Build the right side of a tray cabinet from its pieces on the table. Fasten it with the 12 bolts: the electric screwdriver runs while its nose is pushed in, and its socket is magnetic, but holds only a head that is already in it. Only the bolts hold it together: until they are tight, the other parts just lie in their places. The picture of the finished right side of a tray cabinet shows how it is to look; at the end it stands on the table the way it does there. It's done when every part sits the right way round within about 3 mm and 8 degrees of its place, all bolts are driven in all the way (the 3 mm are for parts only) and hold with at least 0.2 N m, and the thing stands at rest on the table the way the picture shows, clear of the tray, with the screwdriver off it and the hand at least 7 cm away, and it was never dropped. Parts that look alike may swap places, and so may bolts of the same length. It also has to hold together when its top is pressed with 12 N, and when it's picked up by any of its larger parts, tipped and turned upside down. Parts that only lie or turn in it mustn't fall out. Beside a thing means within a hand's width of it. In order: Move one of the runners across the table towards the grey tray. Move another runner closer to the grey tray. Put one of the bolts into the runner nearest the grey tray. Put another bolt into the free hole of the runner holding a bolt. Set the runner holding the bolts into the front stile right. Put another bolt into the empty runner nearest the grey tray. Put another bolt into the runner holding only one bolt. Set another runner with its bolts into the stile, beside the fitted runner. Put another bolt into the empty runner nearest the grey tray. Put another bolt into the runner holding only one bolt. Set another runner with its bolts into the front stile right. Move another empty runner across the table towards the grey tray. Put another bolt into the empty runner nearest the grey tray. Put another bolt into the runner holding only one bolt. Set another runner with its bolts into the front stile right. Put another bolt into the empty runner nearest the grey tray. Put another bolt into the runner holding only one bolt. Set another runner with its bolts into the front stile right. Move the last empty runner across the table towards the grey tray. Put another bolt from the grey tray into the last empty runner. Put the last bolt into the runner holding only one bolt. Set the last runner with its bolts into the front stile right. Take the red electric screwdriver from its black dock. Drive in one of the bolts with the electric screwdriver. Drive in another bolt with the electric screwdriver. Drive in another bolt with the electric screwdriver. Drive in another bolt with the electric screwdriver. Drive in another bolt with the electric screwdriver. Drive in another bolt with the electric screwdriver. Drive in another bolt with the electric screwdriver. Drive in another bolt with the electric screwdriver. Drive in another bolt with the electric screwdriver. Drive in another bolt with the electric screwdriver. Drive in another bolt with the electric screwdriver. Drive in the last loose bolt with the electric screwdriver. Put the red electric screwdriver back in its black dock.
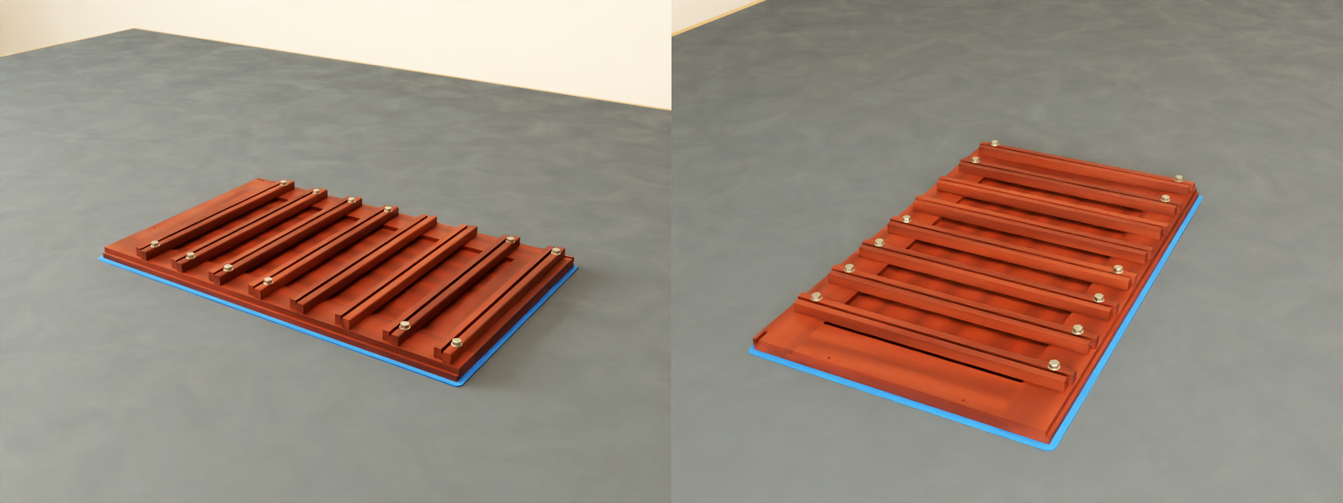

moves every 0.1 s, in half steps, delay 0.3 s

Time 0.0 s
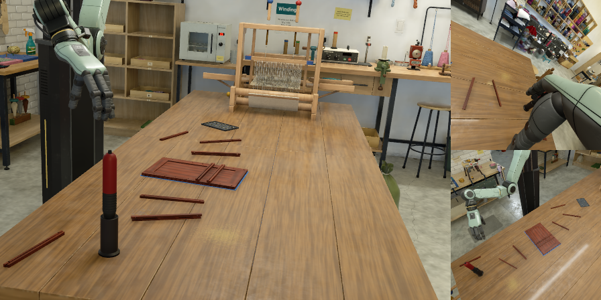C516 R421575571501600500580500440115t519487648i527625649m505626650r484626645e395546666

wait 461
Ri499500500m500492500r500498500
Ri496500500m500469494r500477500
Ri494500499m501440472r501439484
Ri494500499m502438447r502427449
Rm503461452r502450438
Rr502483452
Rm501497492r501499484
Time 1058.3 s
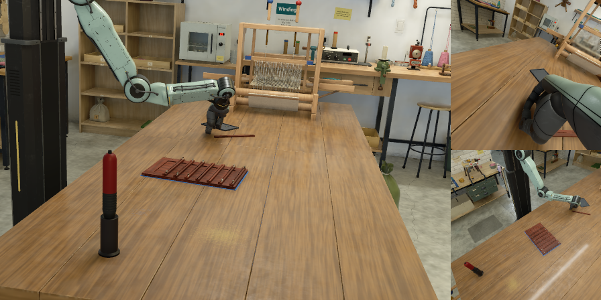C516 R491645791479598499502501600000t523549628i525564630m508554576r486552567e422592748

Rt500497500i500502500m500499502r500499502
Rt500495500i499504500m500499507r500498506
hold
Ri499503501m500500507r500499506
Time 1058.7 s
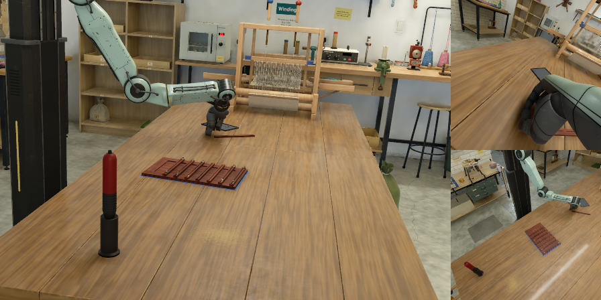C516 R491646792479598499502502600000t523548628i525565630m508554576r486552567e422592748

Rt500498501r500499506
Rr500499506
Rm500500503r500499504
Rr500499502
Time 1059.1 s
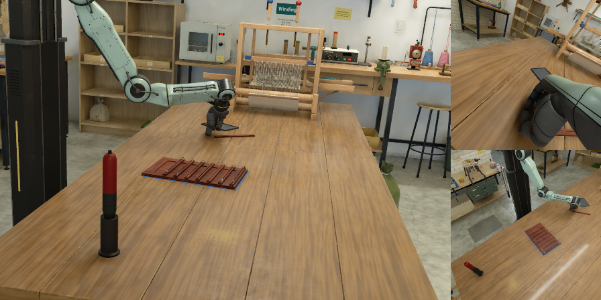C516 R491646792479598498502502600000t523544628i524569630m508552583r486550573e422592748

R503498500m500500503
R504496499m500500503
R506496500
R507498502
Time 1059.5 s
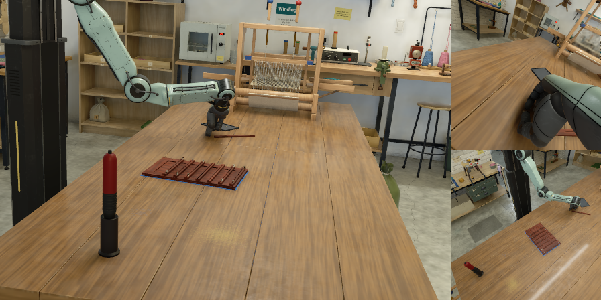C516 R491646792479598498502502600000t523542629i524570631m508552587r486548579e422592748

R506498500
hold
hold
hold
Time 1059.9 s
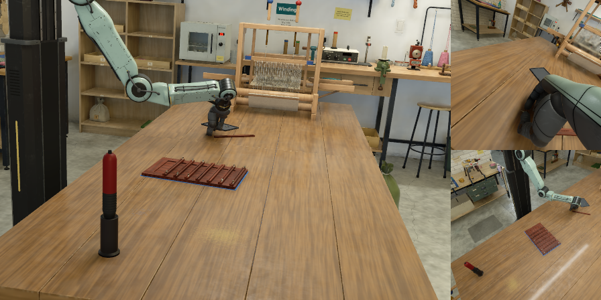C516 R492645792479598498502502600000t523542629i524570631m508552589r486548579e423591748

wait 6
R500500500500498500500
R499502501500490500500
R500504503500482500500
R500504503500478500500
R499504501500480500500
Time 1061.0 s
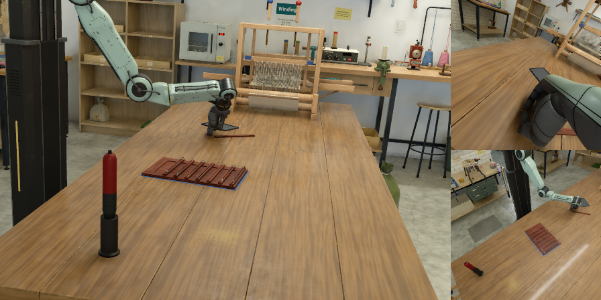C516 R492645792479598498501502600000t523542629i524570631m508552589r486548579e424591748

R500502500500488500500
hold
Rt499500500
hold
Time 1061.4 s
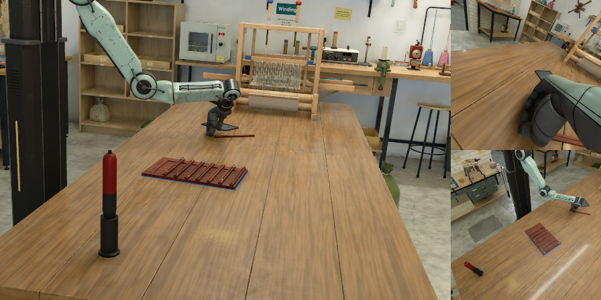C516 R492646792480598496487502599000t523542629i524570631m508552589r486548579e428588750

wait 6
Ri500499500
Rt500502499i500497499m500500498r500500498
Rm500500496r500500497
Rt500503499r500500496
Ri500499499m500500496r500500497
Rm500500496r500501497
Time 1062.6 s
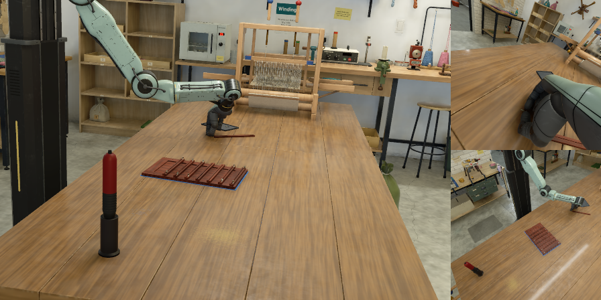C516 R492646792480598495485502599000t522543628i524568630m508552588r487548578e428588750

Ri500499500
Rr500501498
Rt500501500
Ri500499500
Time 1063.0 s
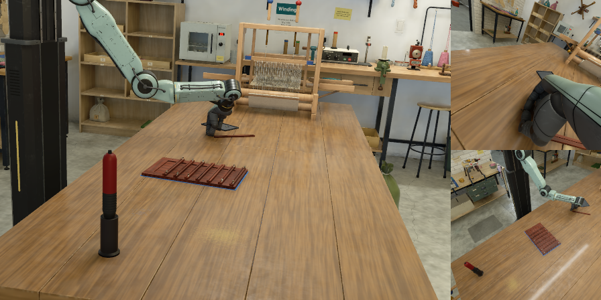C516 R492646792480598495485502599000t522545628i525567629m508552584r486549575e428588750

hold
Rt500501500
hold
hold
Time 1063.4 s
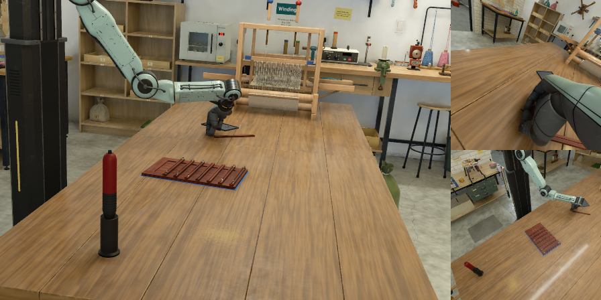C516 R492646792480598495485502599000t522546628i525567630m508552582r486550573e428588750

hold
Ri500498499
hold
R500498500
R501486499t500502499
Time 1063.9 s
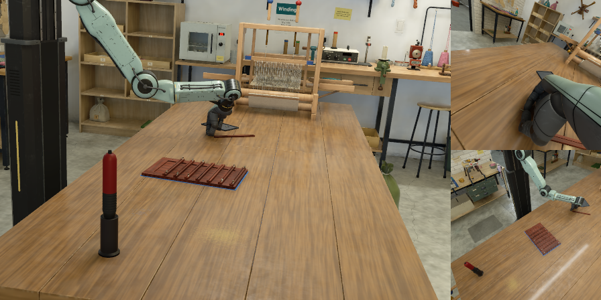C516 R492646792480598495485502599000t522546628i525566630m508552582r486550573e428588750

R503474497502500496500
R506470494506498483500
R510474490511496471500
R517476486512494458500
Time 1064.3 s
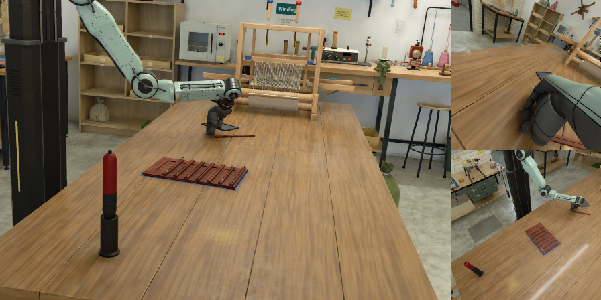C516 R493643792481598496485502599000t522546628i525566630m508552582r486550573e428588750

R522478482515494449500
R522488482514494445500
R522498482508494445500
R517506483507494449500
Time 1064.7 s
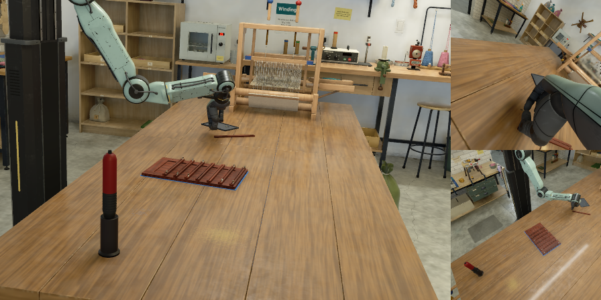C516 R497638790506600503481498598000t522546628i525566630m508552582r486550573e421593747

R514510486505496456500
R510518490504498472500
R506520494502500487500
R501514499500500494500
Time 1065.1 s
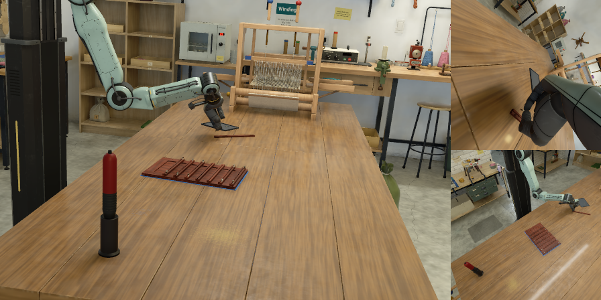C516 R503638786546588512476499597000t522546628i525566630m508552582r486550573e404601743

hold
R500500500
hold
hold
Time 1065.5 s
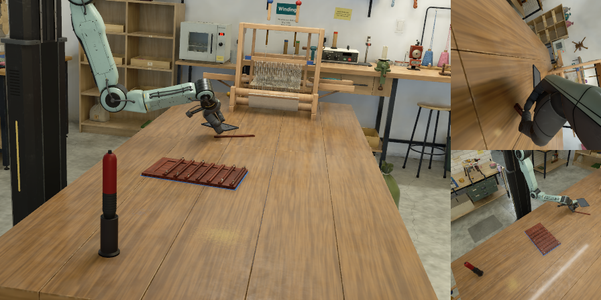C516 R504640786552585513476500597000t522546628i525566630m508552582r486550573e401602743

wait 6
R500504500
R501506501
hold
R500502500
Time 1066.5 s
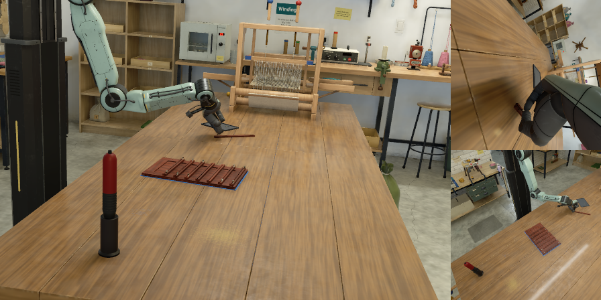C516 R504641785552585513476500597000t522546628i525566630m508552582r486550573e401602743

hold
hold
hold
Rt501502500
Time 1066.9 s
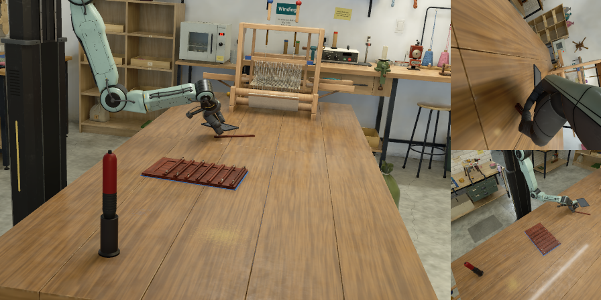C516 R504641786552585513476500597000t522546628i525566630m508552582r486550573e401602743

hold
hold
hold
hold
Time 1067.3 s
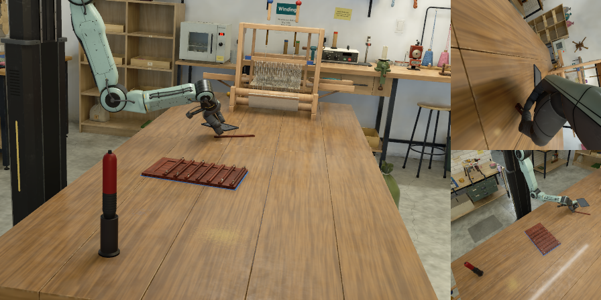C516 R504641786552585513476500597000t522546628i525566630m508552582r486550573e401602743

Rt500502499
hold
R500500500
R500504500
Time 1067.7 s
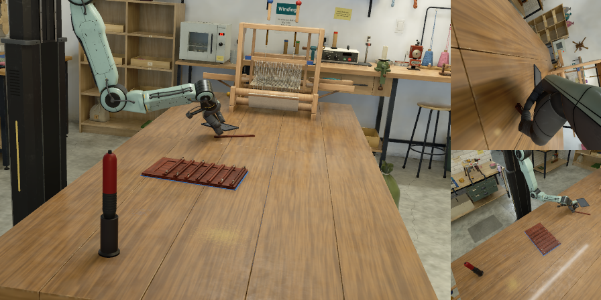C516 R504641786552585513476500597000t523546629i525566630m508552582r486550573e401602743

hold
hold
hold
hold
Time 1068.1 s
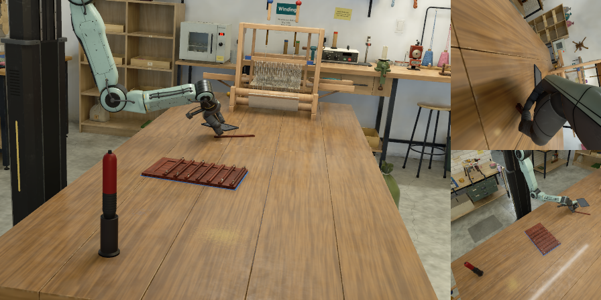C516 R504642786552585513476500597000t522546628i525566630m508552582r486550573e401602743

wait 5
R500496500
R500494500
Ri500498500
R500498500
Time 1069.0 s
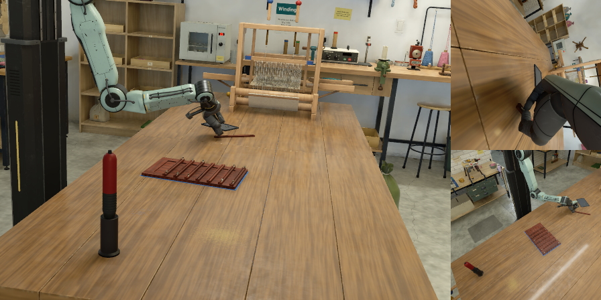C516 R504642786552585513476500597000t522546628i525566630m508552582r486550573e401602743

hold
hold
hold
hold
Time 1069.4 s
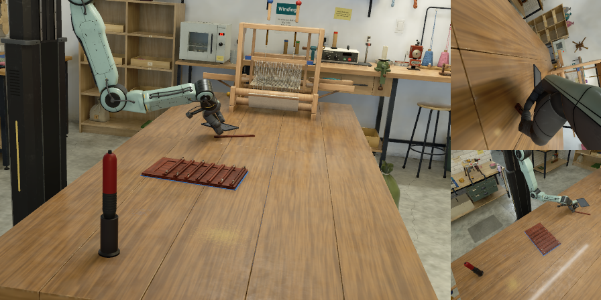C516 R504641786552585513476500597000t522546629i525566631m508552582r486550573e401602743

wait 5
R501500499
R502502496
R503502494
R502502496
hold
hold
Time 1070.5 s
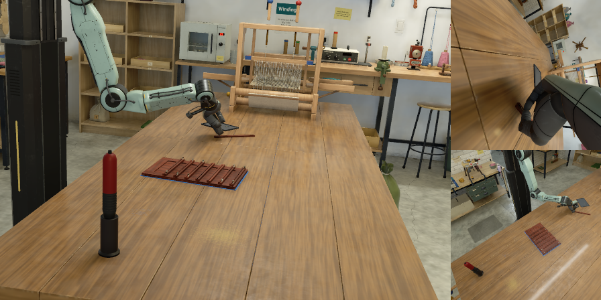C516 R504641785552585513476500597000t522546629i525566631m508552582r486550573e401602743

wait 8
R500502500
R500504500
hold
hold
hold
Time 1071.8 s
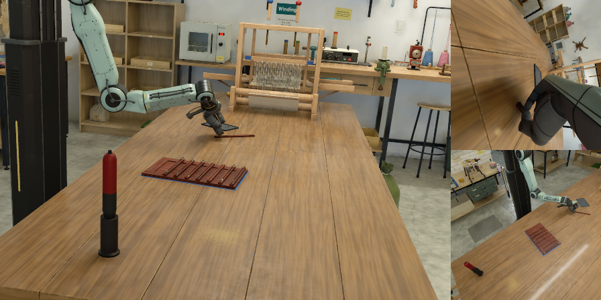C516 R504642785552585513476500597000t522546629i525566631m508552582r486550573e401602742

hold
hold
Ri501498499
hold
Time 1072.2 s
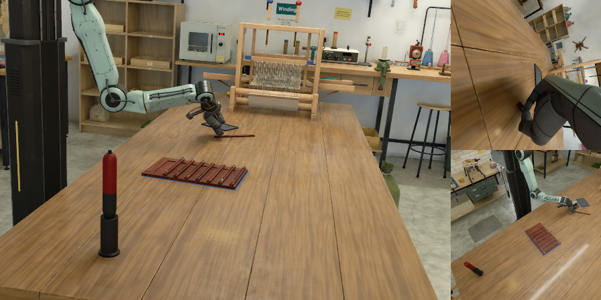C516 R504642785552585513476500597000t522546629i525566631m508552582r486550573e401602742

hold
R500500500500500497500
R497500500502500484500
R493500498505500470500
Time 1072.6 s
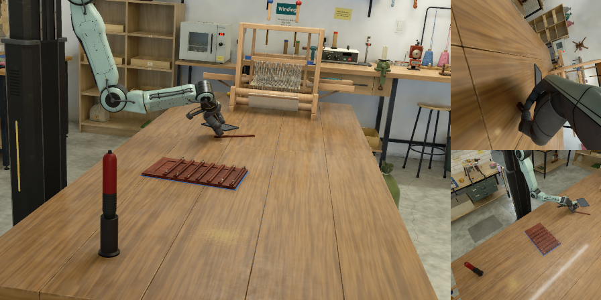C516 R504642785552585513476500597000t522546629i525566631m508552582r486550573e401602742

R490500498506500466500
R492498500504498466500
R494500500502498468500
R494502500501500469500
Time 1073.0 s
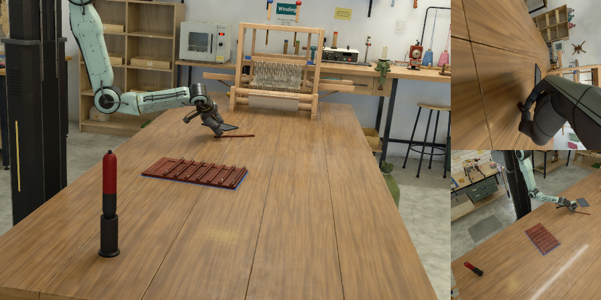C516 R504642785563576515476501597000t522546629i525566631m508552582r486550573e395603742

R494502500501500469500
R494502500501498469500
R494504500501496469500
R494504500501498472500
